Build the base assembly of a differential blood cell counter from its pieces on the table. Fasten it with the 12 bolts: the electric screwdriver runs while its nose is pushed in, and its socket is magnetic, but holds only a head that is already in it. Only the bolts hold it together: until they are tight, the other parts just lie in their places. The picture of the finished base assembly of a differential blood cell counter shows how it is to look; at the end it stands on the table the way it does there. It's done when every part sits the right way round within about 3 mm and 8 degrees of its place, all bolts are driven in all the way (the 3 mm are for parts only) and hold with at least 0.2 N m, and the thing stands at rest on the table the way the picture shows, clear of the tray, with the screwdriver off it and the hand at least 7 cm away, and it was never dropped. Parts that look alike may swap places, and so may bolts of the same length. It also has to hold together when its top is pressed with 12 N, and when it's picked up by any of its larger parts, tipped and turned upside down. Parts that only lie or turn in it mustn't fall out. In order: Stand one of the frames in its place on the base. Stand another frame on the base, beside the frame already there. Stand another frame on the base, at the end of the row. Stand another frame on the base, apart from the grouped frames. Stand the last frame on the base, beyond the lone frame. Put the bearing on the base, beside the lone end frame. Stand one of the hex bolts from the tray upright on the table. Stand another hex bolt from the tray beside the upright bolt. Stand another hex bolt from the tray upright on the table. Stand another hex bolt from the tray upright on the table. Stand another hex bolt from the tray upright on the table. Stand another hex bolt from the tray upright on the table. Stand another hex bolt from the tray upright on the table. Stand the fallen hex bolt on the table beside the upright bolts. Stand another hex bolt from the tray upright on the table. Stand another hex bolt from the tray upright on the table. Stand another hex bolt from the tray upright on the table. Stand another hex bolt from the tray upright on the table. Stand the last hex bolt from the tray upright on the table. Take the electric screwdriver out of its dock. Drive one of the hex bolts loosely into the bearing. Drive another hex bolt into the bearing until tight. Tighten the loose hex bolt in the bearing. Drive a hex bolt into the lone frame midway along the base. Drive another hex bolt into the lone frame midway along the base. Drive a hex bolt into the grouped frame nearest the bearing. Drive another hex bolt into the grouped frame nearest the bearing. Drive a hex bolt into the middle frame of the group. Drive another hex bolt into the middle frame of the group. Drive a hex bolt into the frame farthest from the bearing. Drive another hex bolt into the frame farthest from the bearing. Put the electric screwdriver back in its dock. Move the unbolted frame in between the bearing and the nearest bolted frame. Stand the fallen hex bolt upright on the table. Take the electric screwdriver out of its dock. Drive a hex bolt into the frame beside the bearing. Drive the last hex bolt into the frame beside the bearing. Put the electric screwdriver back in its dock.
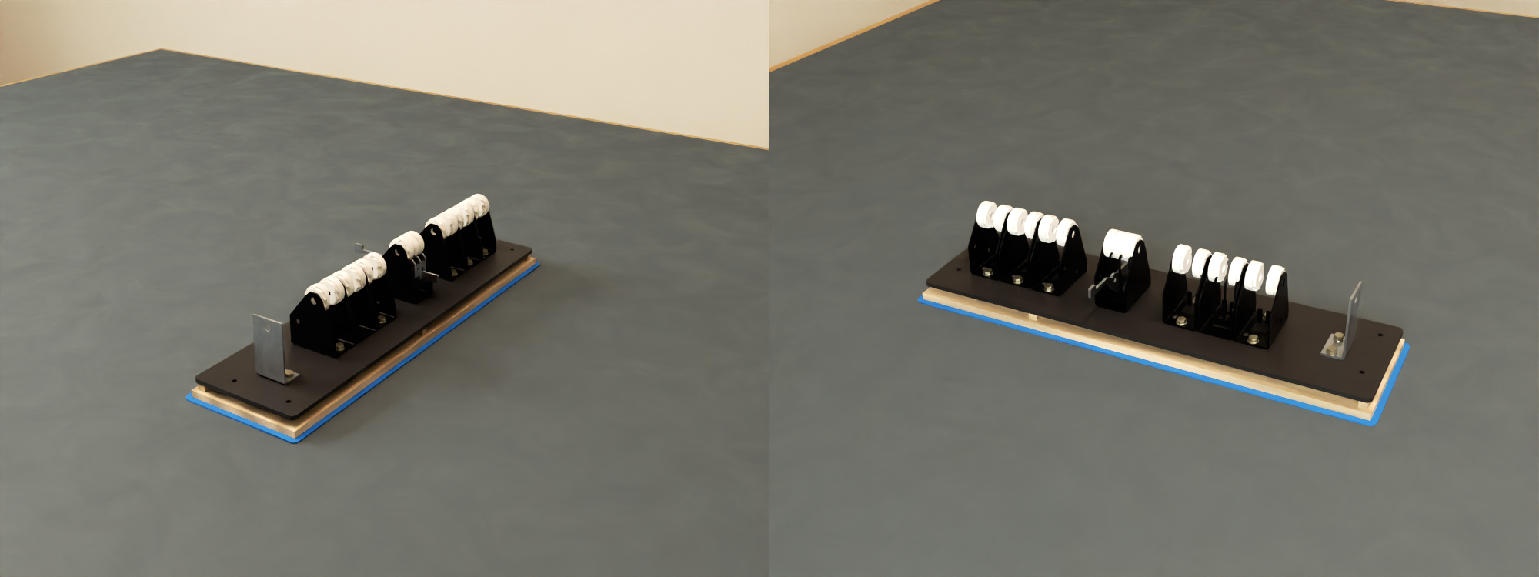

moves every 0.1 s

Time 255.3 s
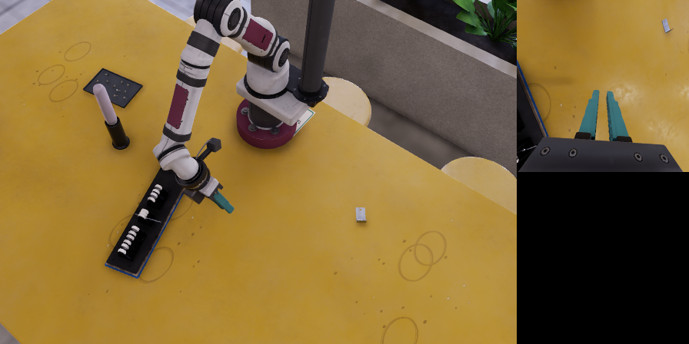C559 R485757382540592499571468437014

R561504493506512485500
R559504494507512485500
R555505495507512485500
R554506497508513485500
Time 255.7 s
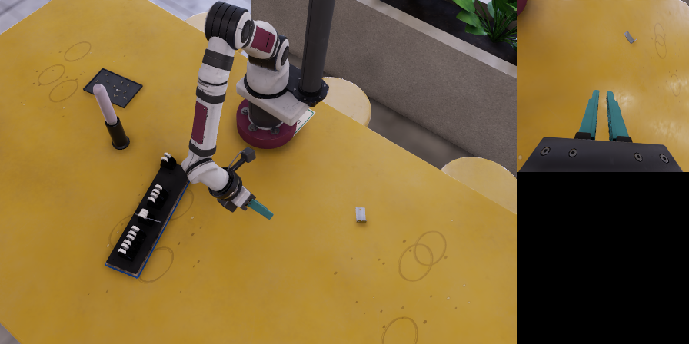C559 R509759380557582500553464423014

R554506499510513486500
R554506501511514486500
R554506502512515487500
R553507503513515487500
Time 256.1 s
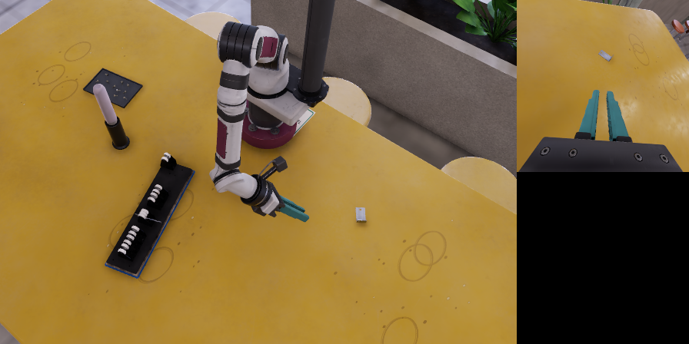C559 R531762380570571500530471409014

R552509504514516488500
R552511506515517488500
R551514508516518490500
R547516507516517492500
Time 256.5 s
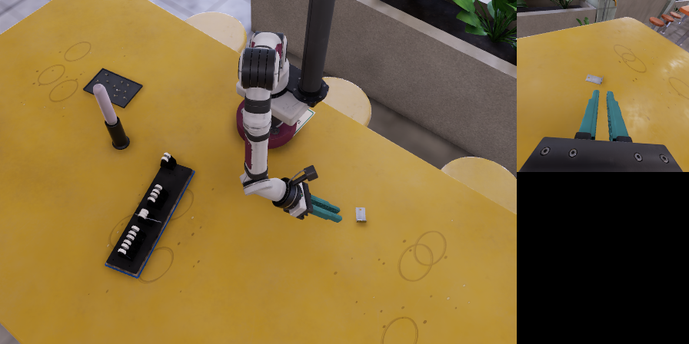C559 R552767383579561497505489401014

R539515506514514494500
R525510504509509496500
R512506502504505498500
R504503501
